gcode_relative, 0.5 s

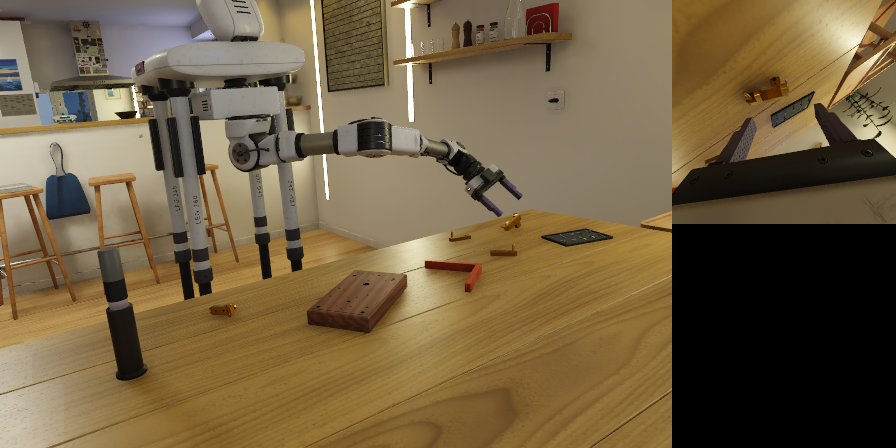R 609 634 75, 70 29 -66, 2 91 41, 82. Base. Camera 1555 -511 399, -84 49 -24, 52 85 -7

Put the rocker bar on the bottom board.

G91 G1 X0.3 Y-0.2 Z-3.9 A0.0 B-0.5 C0.0 S78.5
